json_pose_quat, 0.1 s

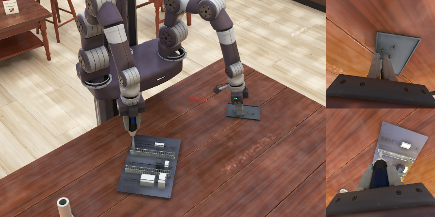R 346 -179 164, 1 0 -100, 26 97 0, 33. L 382 344 31, 16 16 -97, -71 71 0, 10. Base. Camera 1397 -709 1218, -65 41 -64, 53 85 1
{"right": {"position": [0.346, -0.179, 0.164], "rotation": [0.003, 0.129, 0.992, 0.000], "gripper": 0.033}, "left": {"position": [0.382, 0.344, 0.031], "rotation": [0.107, -0.381, 0.917, 0.042], "gripper": 0.010}, "base": [0.000, 0.000, 0.000]}

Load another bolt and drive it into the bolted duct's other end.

{"right": {"position": [0.346, -0.179, 0.160], "rotation": [0.004, 0.129, 0.992, 0.001], "gripper": 0.000}}
